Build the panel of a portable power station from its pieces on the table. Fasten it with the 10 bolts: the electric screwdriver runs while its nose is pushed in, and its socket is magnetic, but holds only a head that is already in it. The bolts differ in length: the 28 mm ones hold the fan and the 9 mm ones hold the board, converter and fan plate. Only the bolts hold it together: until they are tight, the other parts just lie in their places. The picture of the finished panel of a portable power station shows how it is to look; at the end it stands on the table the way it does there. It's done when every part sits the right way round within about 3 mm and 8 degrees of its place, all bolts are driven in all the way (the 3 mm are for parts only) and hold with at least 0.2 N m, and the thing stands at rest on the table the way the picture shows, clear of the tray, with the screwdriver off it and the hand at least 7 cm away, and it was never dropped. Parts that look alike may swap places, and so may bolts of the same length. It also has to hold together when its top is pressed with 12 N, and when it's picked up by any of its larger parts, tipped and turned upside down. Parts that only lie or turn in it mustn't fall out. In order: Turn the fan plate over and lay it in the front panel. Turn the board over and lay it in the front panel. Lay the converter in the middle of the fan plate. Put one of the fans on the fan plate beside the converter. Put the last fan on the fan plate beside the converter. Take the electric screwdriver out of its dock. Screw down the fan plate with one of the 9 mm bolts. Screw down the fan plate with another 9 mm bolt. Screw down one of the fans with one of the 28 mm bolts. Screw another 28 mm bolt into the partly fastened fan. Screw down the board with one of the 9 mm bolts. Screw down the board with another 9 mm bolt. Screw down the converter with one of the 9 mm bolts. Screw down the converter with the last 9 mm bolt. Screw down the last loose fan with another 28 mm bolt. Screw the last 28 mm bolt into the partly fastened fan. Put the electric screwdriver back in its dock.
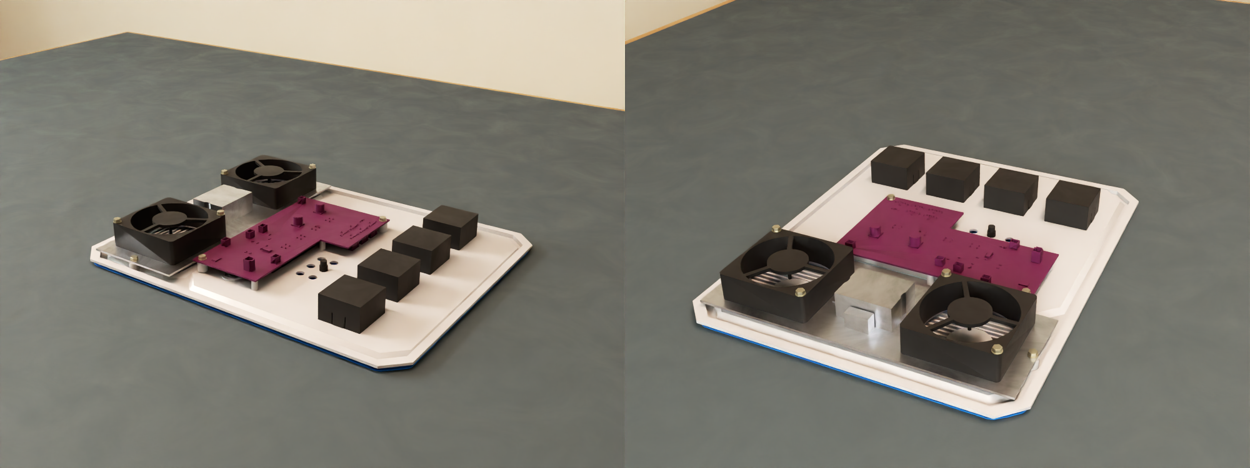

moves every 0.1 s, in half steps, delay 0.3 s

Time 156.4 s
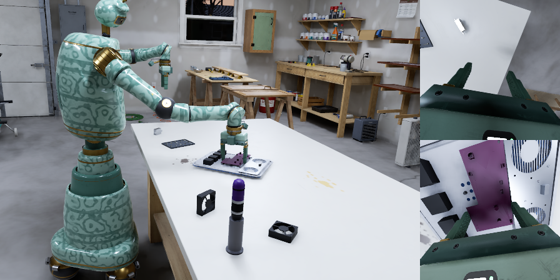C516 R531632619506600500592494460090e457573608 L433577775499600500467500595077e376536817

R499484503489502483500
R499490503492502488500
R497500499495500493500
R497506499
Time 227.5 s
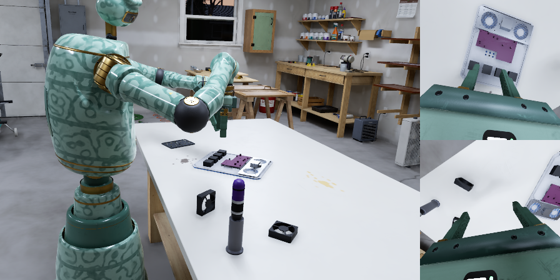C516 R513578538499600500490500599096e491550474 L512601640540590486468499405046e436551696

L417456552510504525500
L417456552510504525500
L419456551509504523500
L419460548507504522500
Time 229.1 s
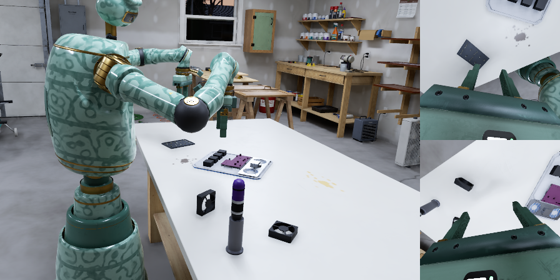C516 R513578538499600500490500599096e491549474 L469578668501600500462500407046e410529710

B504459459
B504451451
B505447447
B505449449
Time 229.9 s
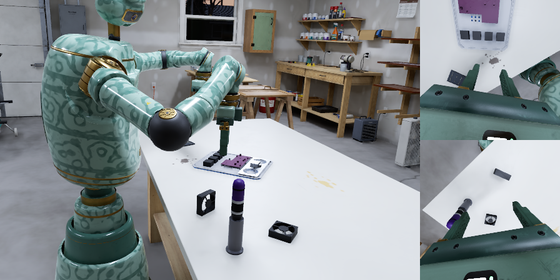C516 R515578494499600500507500600096e480549431 L494578629501600500446500416046e447529678

B505487487
B510475474
B515462461
B518453452
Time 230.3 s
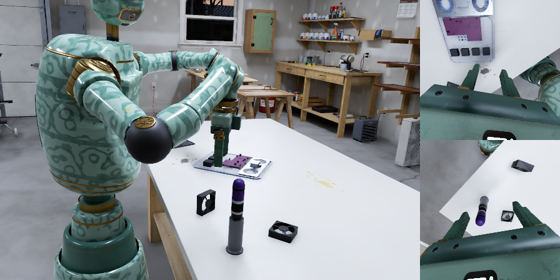C516 R512578471499600501516500599096e474550415 L504578608501600500439500421046e458529664

B519449448
B518450450
B516457456
B512468467
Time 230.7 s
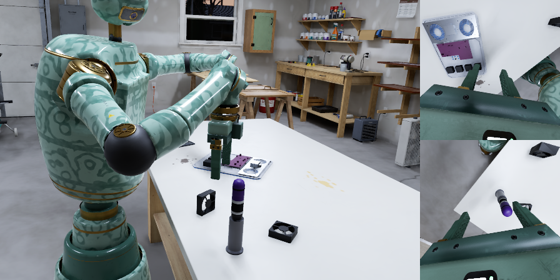C516 R511578445499600500527500596096e467549394 L518578582501600500431500428046e478529643

B507482482
hold
hold
hold
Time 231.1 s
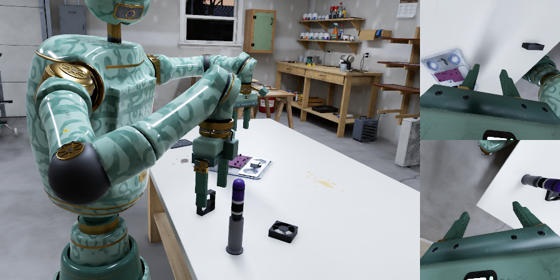C516 R506578413499600501539499592096e455550369 L530578548500600500422500438046e499529615

hold
hold
hold
hold
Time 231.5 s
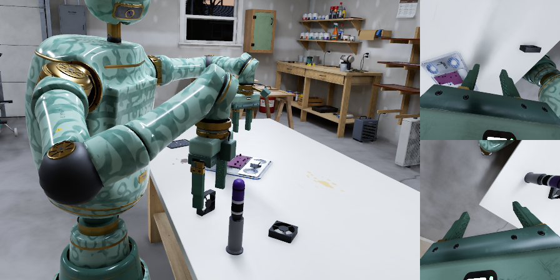C516 R505578412499600500540500592096e455549367 L531578547501600499421500438046e500529612

hold
hold
hold
hold
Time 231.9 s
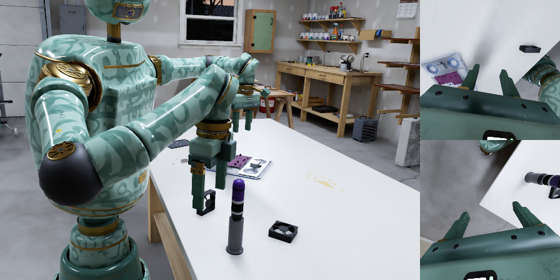C516 R505578412499600500540500592096e455549367 L531578547501600499421500438046e500529612

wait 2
L501500494500500500536
L506506484498498501500
L512512468499494503500
L522520446498488504500
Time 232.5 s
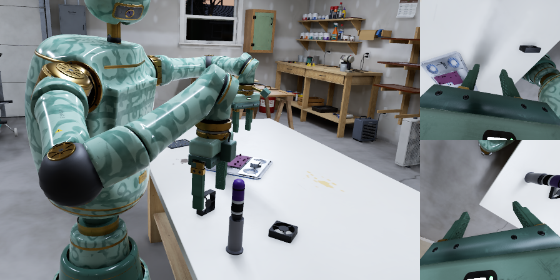C516 R505578412499600501540500592096e455549367 L531578547501600499421500438046e500529612

L530528426498486504500
L532534415498484504500
L531538411498484504500
L535542413498484501500
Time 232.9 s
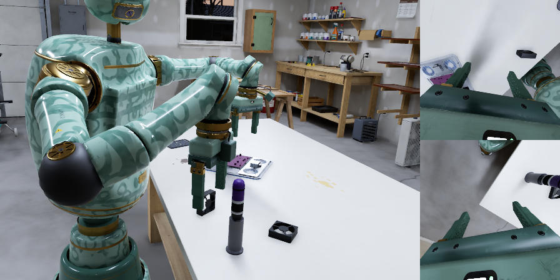C516 R505578412499600500540500592096e455549367 L533580542499600499423499436082e506530606

L536546415500484500500
L536548417500484500500
L537550419499486498500
L537550419501486497500
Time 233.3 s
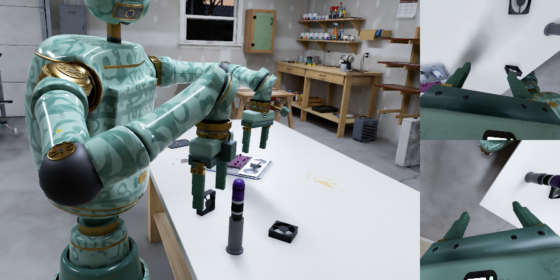C516 R505578412499600500540500592096e455549367 L541589521496600498433495426082e517535590

L536550417502488496500
L536554417501488494500
L536554425500488493500
L535554430500488493500
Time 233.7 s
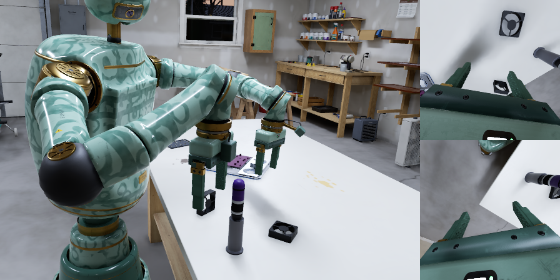C516 R505578412499600500540500592096e455549367 L548599506495600498440495420082e523541571

L531548440500490493500
L523536455501494494500
L514522474
L506508491499498496500
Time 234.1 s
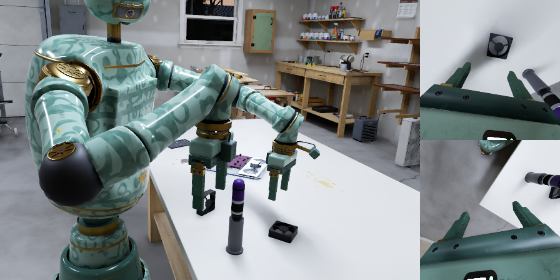C516 R505578412499600500540500592096e455549367 L557612487498600499449498414082e523548550

hold
hold
hold
hold
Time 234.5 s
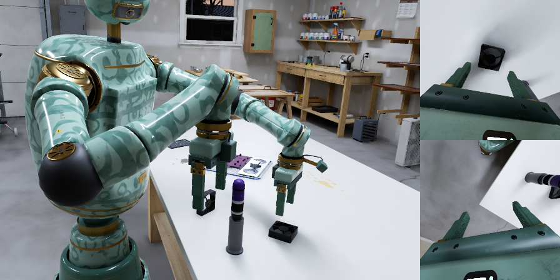C516 R505578412499600500540500592096e455549367 L560617480500600500451500413082e521551540

L500500500
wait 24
L499506498
L499516498
L501530497500502500500
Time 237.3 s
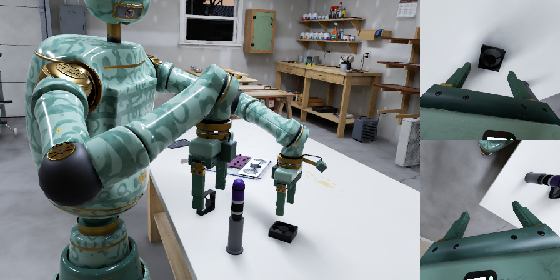C516 R505578412499600501540500592096e455549367 L560617480501600500452500413082e521551541

L502540499
L501546497
L501546497
L501538497
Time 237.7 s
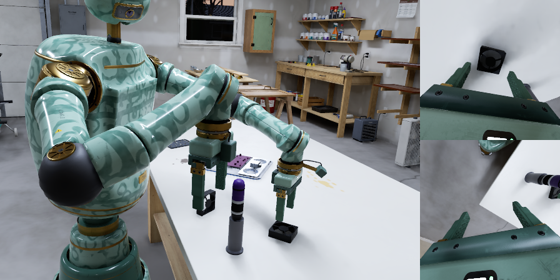C516 R505578412499600500540500592096e455549367 L560622480500600500451500413082e520553539

L501528497
L500518500
L500514500
L500512500
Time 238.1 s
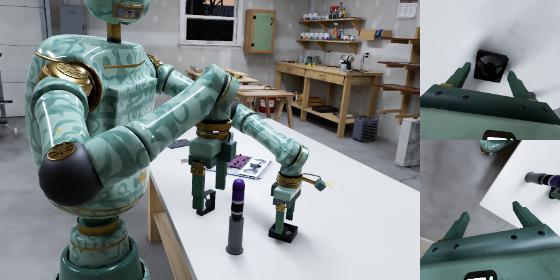C516 R505578412499600500540500592096e455549367 L560631479500600500451500413082e518558535

L500510500
L498506501
L498504501
hold
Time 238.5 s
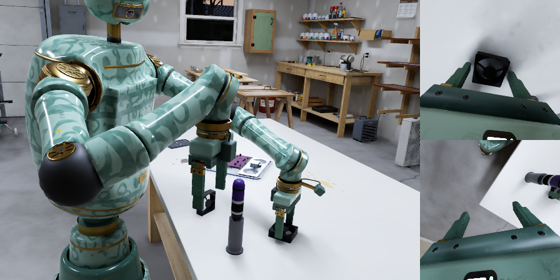C516 R505578412499600500540500592096e455549367 L561635479501600500451500413082e516560533

hold
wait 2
Le486528497
hold
hold
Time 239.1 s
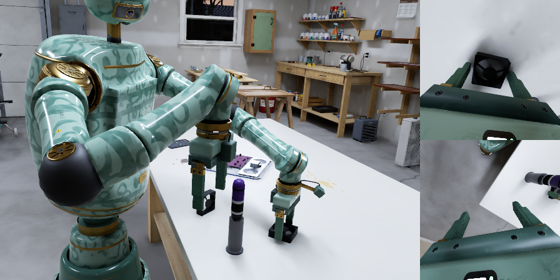C516 R505578412499600501540500592096e455549367 L561636479501600500451500413082e516560533

L500498500
L500498500500502500460
L500498500500502500460
L498500501500500500460
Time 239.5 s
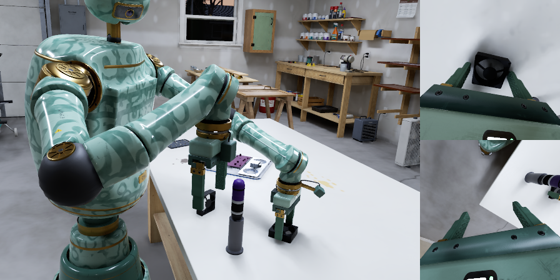C516 R505578412499600501540500592096e455549367 L561636479501600500451500413082e514564533

L498500501500500500490
L498500501500500500490
L500500500500500500490
hold
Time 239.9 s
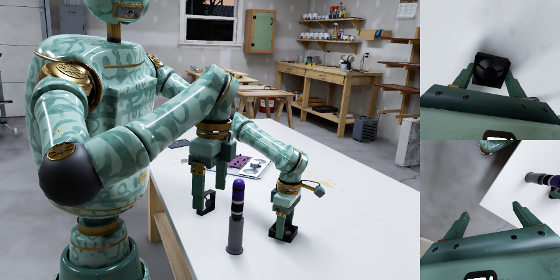C516 R505578412499600501540500592096e455549367 L561636479501600500450500413067e514564533

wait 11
L497498499
L497490499
L500480500
L501466502
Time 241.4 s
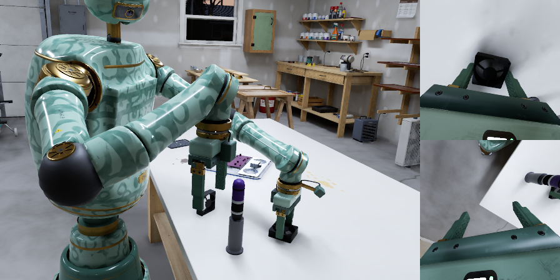C516 R505578412499600501540500592096e455549367 L561636479501600500450500413067e514564532

L501456504500496500500
L500454514501486502500
L499460530501472502500
L497472548501454504500
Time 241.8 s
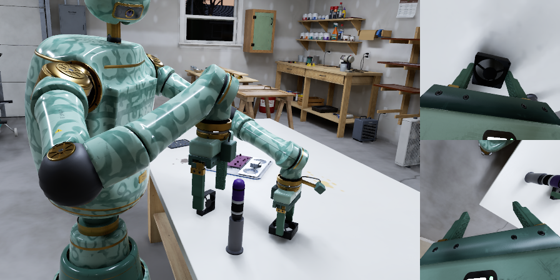C516 R505578412499600501540500592096e455549367 L561633479501600500450500413067e515563534

L496480566501440504500
L498486574501432504500
L495490578502430506500e507490578
L495492578502428506500
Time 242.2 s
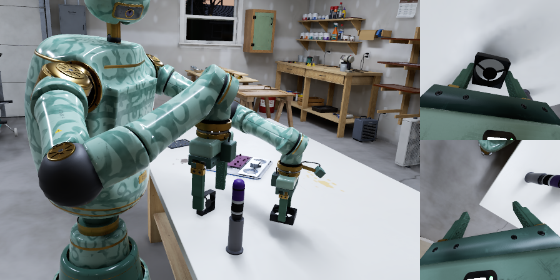C516 R505578412499600501540500592096e455549367 L561623485500600500469500405067e518560543

L498492579502428506500
L498492579502428506500
L498494579503428505500
L498494579503428505500
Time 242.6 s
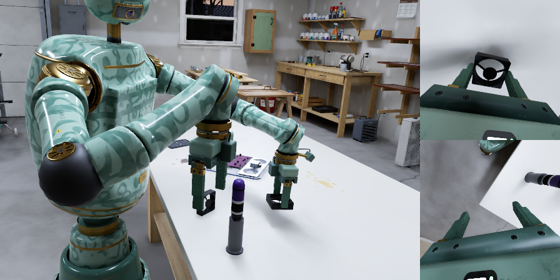C516 R505578412499600501540500592096e455550367 L560621499497600500514500401067e520559560

L500492578503428505500
L499490576503428505500
L498492574505428504500
L498492574505430504500
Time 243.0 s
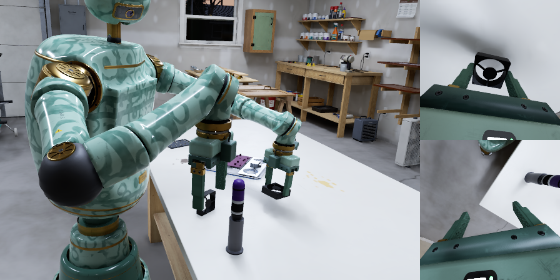C516 R505578412499600501540500592096e455549367 L560620516494600499563503422067e518557575

L498492574505430504500
L499492576505430504500
L500492578505430504500
L501494579505428504500
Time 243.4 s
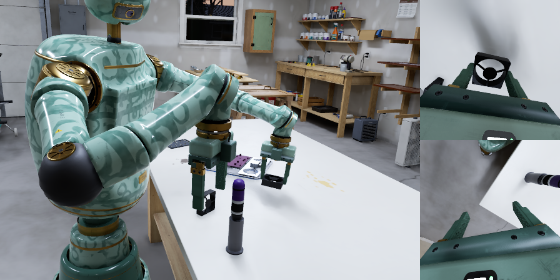C516 R505578412499600501540500592096e455550367 L560618533492600498594507466067e514553588

L503496578504428502500
L500496578506430501500
L498496579507432503500
L498498579507430503500
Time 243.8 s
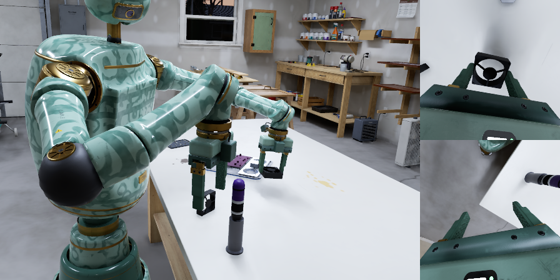C516 R505578412499600501540500592096e455549367 L560617551491600497596510525067e509550599

L497498577506430501500
L496498575506430501500
L495498574506430501500
L496500575504430499500
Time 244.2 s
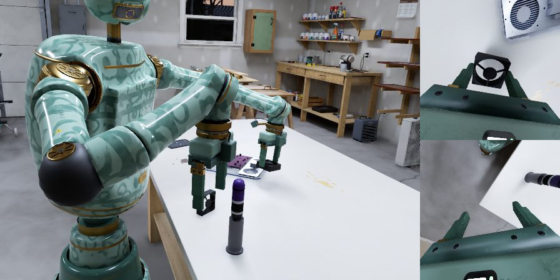C516 R505578412499600501540500592096e455549367 L560616566491600496574509566067e503547607

L497500577504430499500e475484524
L500500578504430499500
L501500577504430499500
L501502579504430499500
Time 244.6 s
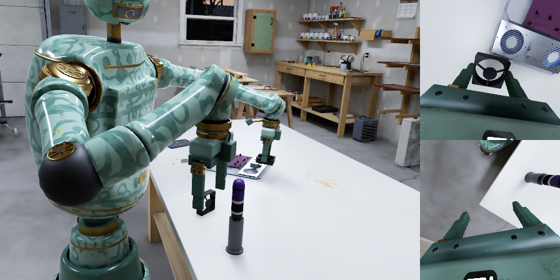C516 R505578412499600501540500592096e455549367 L559616585493600496524506597067e497544613

L501502579506430498500
L498502579506432498500
L498504579506432498500
L500506578505430497500
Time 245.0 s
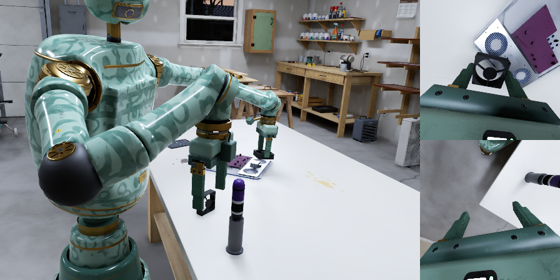C516 R505578412499600501540500592096e455549367 L560617602495600496471503596067e493542617

L500508575505434497500
L501512565503444498500
L499518549503456498500
L499526530503472498500
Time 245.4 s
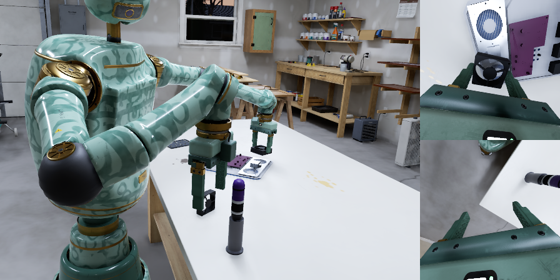C516 R505578412499600501540500592096e455549367 L560618619498600498426500568067e491542619

L497530514502488499500
L499524503
L502516499
L502508499
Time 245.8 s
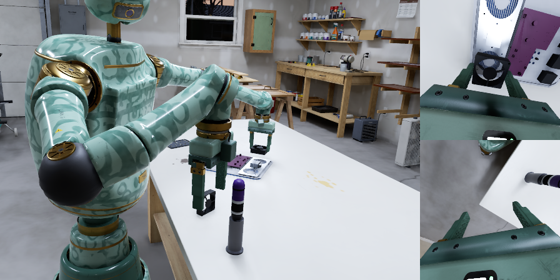C516 R505578412499600501540500592096e455549367 L560622630500600500408500539067e492544618

hold
hold
L497498499500498500500
hold
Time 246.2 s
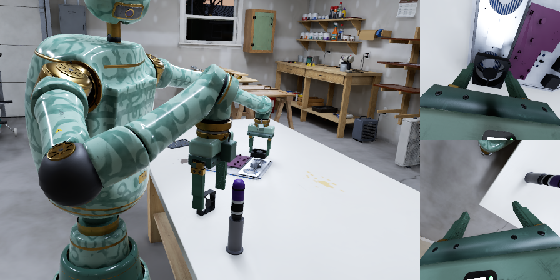C516 R505578412499600500540500592096e455549367 L560626630500600500407500538067e493546616

hold
L500498500
hold
hold
